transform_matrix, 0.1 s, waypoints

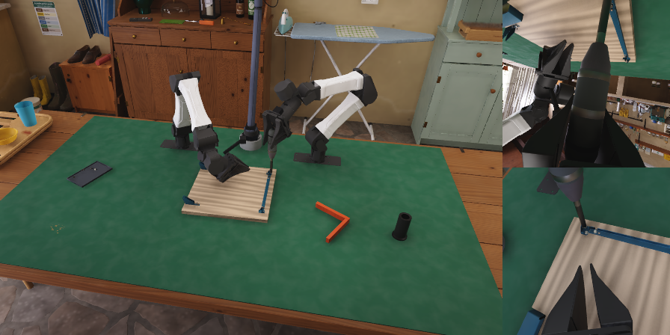R 266 33 64, -36 60 -71, 86 51 -1, 12. L 235 111 160, 74 -47 -48, 54 84 0, 35. Camera 1441 267 916, -80 -15 -58, -18 98 0
right matrix: -0.356 0.861 -0.363 0.266 0.615 0.508 0.603 0.033 0.704 -0.009 -0.710 0.064; gripper: 0.012
left matrix: -0.402 0.537 0.742 0.235 0.256 0.843 -0.473 0.111 -0.879 0.000 -0.476 0.160; gripper: 0.035

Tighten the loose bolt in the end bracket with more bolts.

right matrix: -0.359 0.860 -0.364 0.266 0.613 0.511 0.603 0.033 0.704 -0.007 -0.710 0.064
left matrix: -0.404 0.536 0.741 0.236 0.257 0.844 -0.470 0.111 -0.878 0.001 -0.479 0.160; gripper: 0.025
